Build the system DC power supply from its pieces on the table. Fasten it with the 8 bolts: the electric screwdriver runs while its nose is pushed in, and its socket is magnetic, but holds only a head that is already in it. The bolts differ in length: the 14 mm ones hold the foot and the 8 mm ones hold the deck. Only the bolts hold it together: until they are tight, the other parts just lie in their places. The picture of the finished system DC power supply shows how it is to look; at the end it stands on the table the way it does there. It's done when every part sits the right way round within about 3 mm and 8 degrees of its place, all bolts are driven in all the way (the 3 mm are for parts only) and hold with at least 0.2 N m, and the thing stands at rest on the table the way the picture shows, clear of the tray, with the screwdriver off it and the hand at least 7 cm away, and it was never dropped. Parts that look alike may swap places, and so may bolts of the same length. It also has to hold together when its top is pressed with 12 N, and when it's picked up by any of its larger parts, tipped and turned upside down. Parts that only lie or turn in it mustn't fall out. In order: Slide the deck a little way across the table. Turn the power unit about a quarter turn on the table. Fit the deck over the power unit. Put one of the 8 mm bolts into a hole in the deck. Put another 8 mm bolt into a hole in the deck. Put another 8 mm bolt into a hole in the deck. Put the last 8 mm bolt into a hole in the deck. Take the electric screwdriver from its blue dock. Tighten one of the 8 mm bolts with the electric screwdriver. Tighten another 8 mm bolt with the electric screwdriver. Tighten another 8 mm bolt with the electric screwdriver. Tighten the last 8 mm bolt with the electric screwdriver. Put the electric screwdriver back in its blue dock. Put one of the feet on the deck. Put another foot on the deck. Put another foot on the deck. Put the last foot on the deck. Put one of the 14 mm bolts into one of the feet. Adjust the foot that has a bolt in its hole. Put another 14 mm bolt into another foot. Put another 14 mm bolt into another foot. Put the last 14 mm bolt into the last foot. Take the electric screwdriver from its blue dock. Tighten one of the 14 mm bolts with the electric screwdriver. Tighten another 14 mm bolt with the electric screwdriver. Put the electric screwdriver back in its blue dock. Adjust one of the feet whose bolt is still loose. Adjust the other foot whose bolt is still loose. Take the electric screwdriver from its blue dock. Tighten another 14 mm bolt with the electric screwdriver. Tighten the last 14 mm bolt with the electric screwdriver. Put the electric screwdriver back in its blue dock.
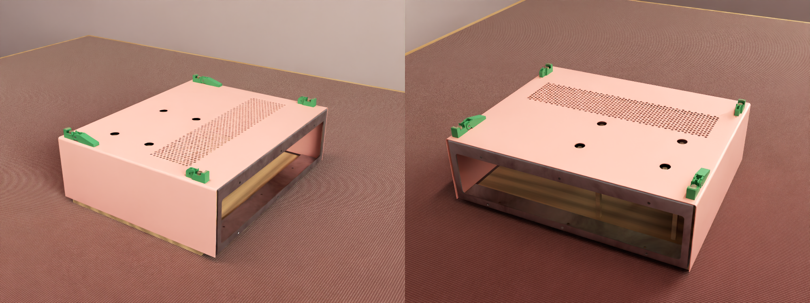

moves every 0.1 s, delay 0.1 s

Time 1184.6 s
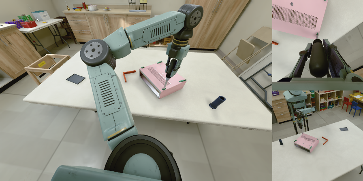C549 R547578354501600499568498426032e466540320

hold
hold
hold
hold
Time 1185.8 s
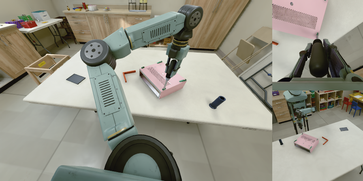C549 R547578354501600498568499426032e466540321

hold
R500504500
hold
hold
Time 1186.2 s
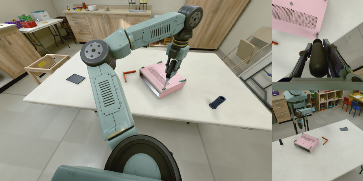C549 R547579354501600499568499426032e466541321

hold
R500504500
hold
hold
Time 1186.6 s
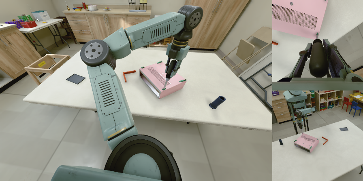C549 R547579354500600498568499426032e466541321

hold
hold
R500504500
hold
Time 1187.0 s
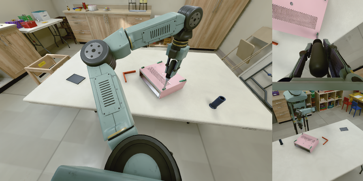C549 R547579354501600498568499426032e466541321

hold
hold
R500504500
hold
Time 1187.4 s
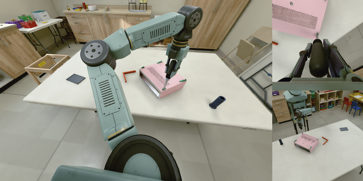C549 R547579354501600498568498426032e466541321

hold
hold
R500504499
hold
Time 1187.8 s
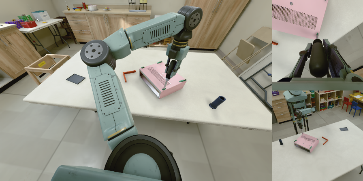C549 R547579354501600499568499426032e466541321

hold
R500504500
hold
hold
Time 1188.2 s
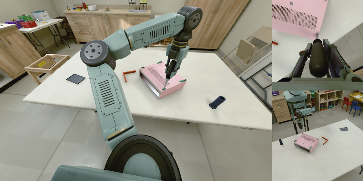C549 R547579354501600499568499426032e466541321

hold
hold
hold
hold
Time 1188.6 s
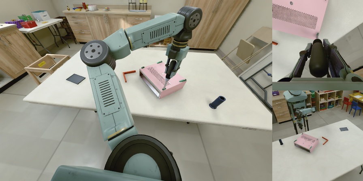C549 R547579354501600498569498427032e466541321

hold
hold
Re498482490
hold
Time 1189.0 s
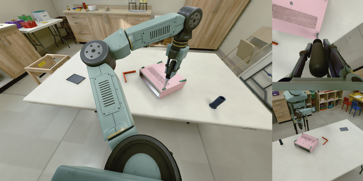C549 R547579353501600498568498426032e466537319

hold
R501504500
hold
hold
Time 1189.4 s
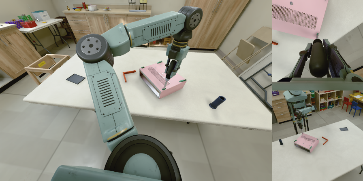C549 R547579354500600498568499426032e466536318

hold
hold
hold
hold
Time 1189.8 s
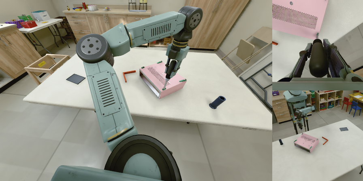C549 R547579354500600498568499426032e466536318

hold
hold
hold
hold
hold
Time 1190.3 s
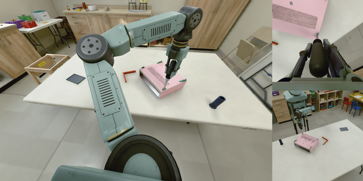C549 R547579354500600498568499426032e466536318

hold
hold
hold
hold
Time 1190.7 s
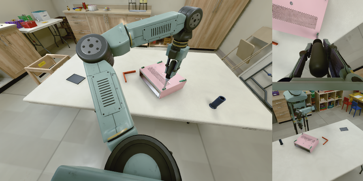C549 R547579354500600498568499426032e466536318

hold
hold
hold
hold
hold
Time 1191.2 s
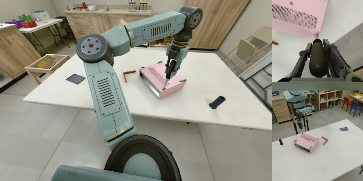C549 R547579354500600498568499426032e466536318

hold
hold
R500500500
R500495500
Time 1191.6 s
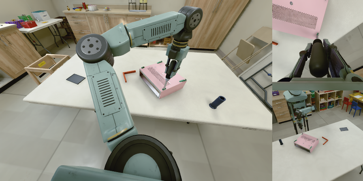C549 R547579354500600498568499426032e466536318

R501490500
R501485500
R501480499
R500479499
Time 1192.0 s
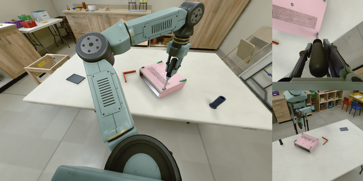C549 R547574354501600498568498426032e467533317

R500482500
R501488500
R500494500
R500497500
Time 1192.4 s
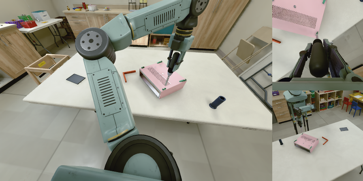C549 R547568353501600498568498426032e468531316

hold
R500499500
hold
hold
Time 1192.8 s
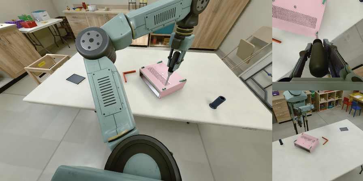C549 R547568353501600498568498426032e469531316

B501498500
B503493500
B506485500
B509478500
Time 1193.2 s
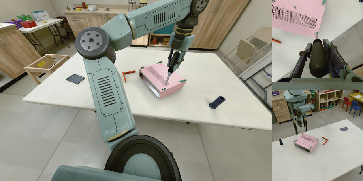C549 R547568354501600498568498426032e470531317

B511472501
B513467501
B514464501
B515462501
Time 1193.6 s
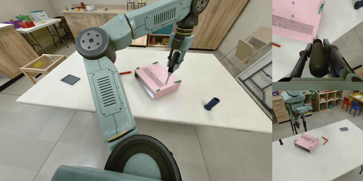C549 R547568354501600498568498426032e471531317

B515462501
B515462501
B514466500
B513470500
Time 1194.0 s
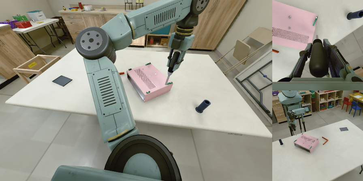C549 R547568354501600498568498426032e470531317

B511474500
B508480501
B505487501
B502494500
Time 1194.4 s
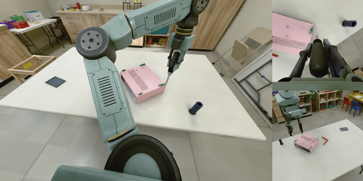C549 R547568354500600498568498426032e469531317

hold
hold
hold
hold
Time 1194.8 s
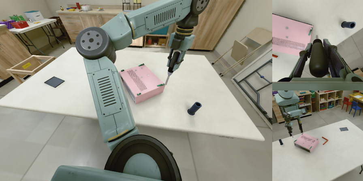C549 R547568354501600498568498426032e468531316

hold
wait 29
R499497500
R497492502500499500500
R494485504500497500500
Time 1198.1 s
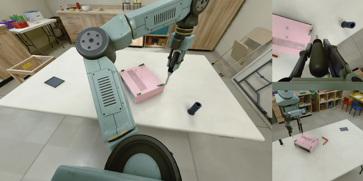C549 R547567354501600498568498426032e468531316

R488478507500495500500
R480475511500493500500
R470480517500492500500
R463489522500491500500
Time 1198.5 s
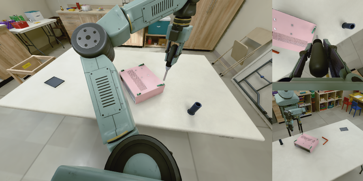C549 R540558358501600498574498433032e466528313

R460496525500491500500
R459499526500491500500
R460500526501492500500
R460500526501492501500
